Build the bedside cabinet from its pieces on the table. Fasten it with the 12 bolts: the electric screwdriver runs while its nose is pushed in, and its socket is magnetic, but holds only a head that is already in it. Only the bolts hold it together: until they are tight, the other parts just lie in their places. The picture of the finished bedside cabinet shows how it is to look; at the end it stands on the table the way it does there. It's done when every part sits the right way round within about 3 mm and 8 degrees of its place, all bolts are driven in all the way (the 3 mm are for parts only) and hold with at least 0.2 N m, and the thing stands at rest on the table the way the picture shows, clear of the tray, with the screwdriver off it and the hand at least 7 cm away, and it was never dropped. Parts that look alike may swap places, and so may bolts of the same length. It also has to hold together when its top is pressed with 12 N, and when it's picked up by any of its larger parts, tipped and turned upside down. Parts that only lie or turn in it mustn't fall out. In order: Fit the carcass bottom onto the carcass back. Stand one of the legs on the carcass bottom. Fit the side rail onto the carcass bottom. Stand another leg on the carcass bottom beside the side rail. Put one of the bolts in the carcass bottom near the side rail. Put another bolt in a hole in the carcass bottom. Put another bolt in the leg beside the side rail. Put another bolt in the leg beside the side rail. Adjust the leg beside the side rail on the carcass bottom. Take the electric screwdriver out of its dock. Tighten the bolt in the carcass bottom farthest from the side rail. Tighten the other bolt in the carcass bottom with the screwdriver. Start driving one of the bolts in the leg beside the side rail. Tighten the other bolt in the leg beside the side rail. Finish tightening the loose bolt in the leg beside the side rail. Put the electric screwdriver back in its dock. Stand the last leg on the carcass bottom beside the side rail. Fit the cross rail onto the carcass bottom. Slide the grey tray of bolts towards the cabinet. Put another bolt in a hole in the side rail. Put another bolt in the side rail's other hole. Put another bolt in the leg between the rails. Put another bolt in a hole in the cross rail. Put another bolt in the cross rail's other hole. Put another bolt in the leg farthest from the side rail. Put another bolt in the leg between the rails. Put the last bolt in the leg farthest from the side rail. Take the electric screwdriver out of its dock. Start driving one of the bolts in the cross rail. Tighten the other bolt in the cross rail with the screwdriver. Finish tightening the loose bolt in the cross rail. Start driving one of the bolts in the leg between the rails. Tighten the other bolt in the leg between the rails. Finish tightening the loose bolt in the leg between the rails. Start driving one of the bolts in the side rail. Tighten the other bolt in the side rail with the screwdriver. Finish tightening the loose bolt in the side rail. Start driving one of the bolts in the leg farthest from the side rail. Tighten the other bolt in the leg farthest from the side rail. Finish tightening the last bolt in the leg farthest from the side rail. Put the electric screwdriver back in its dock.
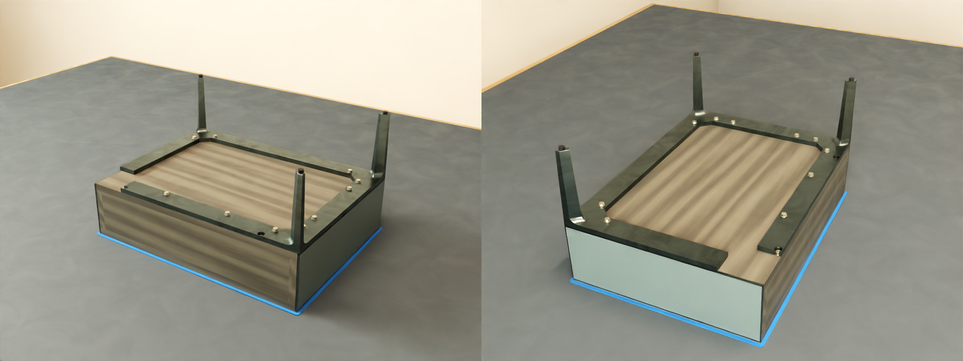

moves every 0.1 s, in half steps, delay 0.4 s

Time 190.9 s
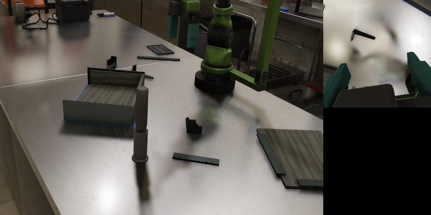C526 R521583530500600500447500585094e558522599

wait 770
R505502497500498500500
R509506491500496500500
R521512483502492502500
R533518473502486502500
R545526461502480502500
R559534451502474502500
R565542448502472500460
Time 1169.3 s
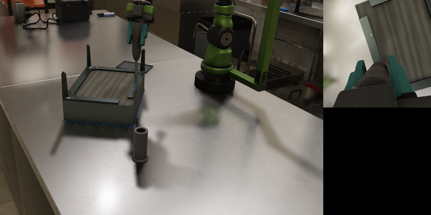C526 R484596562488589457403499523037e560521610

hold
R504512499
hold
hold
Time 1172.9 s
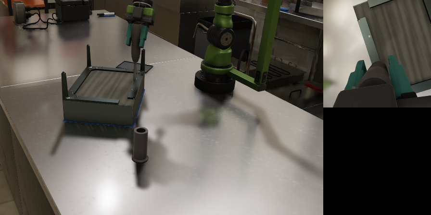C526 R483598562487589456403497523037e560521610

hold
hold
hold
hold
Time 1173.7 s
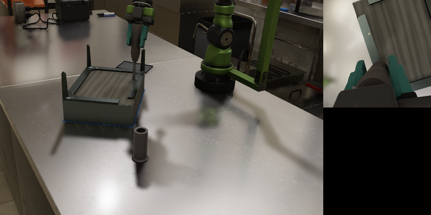C526 R483598563488590458403498523037e560521610

hold
hold
R506514499499500496490
R504514499499500496490
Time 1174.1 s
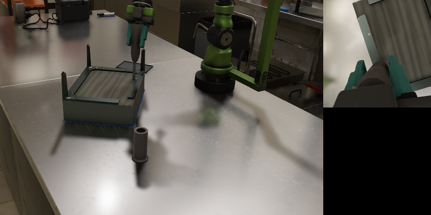C526 R483598563488590458403498523037e560521610

R504512499499500496490
R504510499499500496490
R504504499
R505498497
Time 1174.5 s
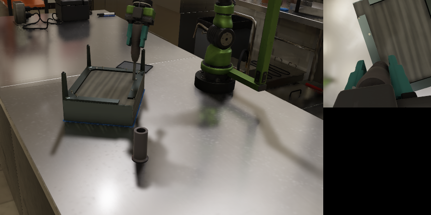C526 R484598563488590458403498523037e560521610

R505490497
R505484495
R505478495
R504476499
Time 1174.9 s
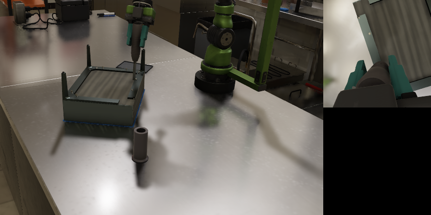C526 R484598563488590458403498524037e560521610

R500482502
R498488502
hold
hold
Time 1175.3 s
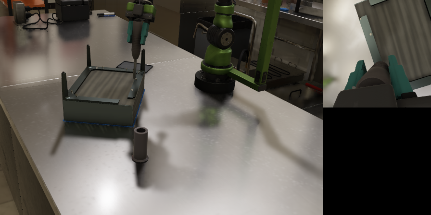C526 R484595562489590458403499523037e561521610

hold
hold
hold
hold
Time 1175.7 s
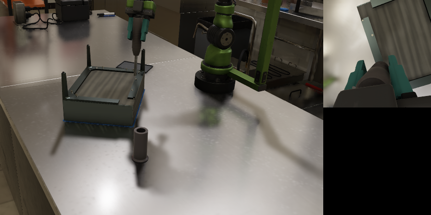C526 R484593562490590457403500523037e561521610

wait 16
R504504499
R506508499
R504508499
R502506500
R502506502
R500506502
R500506500
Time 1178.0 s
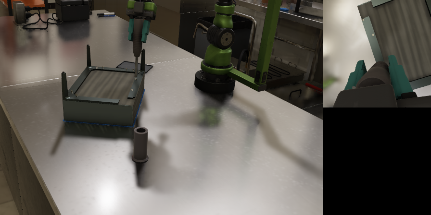C526 R485594562490590457403500523037e562521611

R500506500
R500504500
R500506500
R500508500
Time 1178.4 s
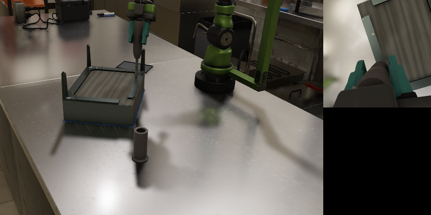C526 R485596562490590457403500523037e561521611

R500510500
hold
R500508500
hold
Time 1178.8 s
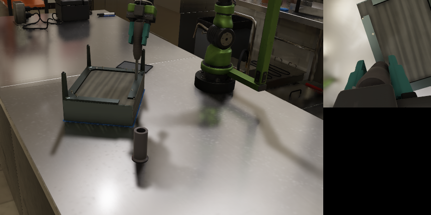C526 R485597562490590457403500523037e561521610

hold
hold
hold
hold
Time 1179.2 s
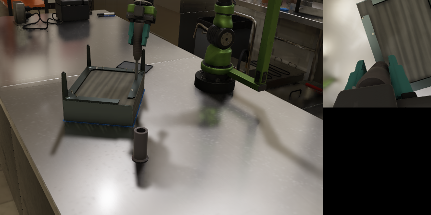C526 R485597562490590457403500523037e561521610

hold
R500508500
R500510500
R500510500
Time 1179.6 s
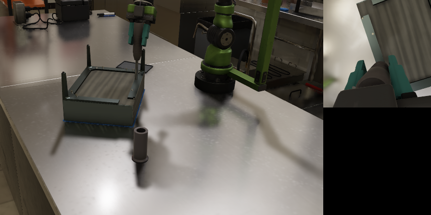C526 R485597562490590457403500523037e561521610

R500510500
R500510500
R502510500
R502512500
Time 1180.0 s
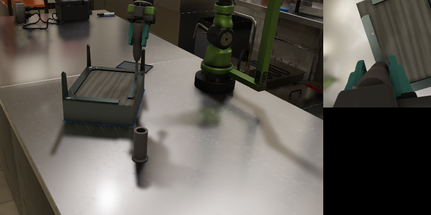C526 R485597562490590457403500523037e561521610

hold
hold
hold
R500512500
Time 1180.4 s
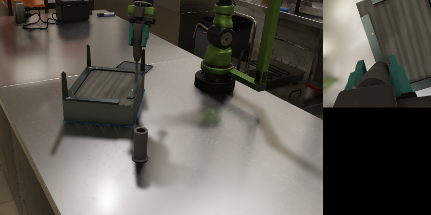C526 R485598562490590457403500524037e561521610

hold
hold
hold
hold
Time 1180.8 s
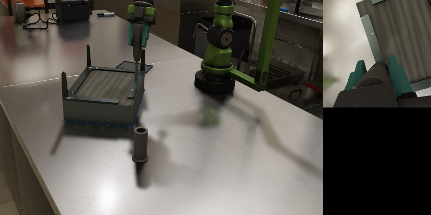C526 R485598562490590457403500524037e561521610

R500512500
hold
hold
hold
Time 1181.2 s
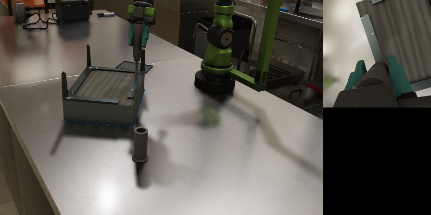C526 R485598562490590457403500524037e560521610

hold
hold
hold
hold
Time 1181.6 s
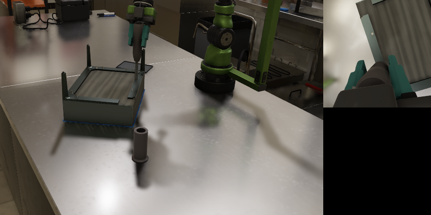C526 R485598562490590457403500523036e560521610

R502510500
hold
hold
hold
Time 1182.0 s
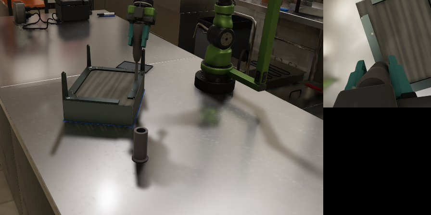C526 R485598562490590457403500524036e560521610

hold
hold
hold
hold
hold
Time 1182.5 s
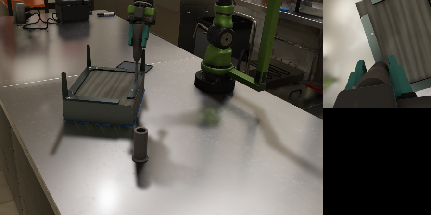C526 R485598562490590457403500524036e561521610

hold
hold
hold
hold
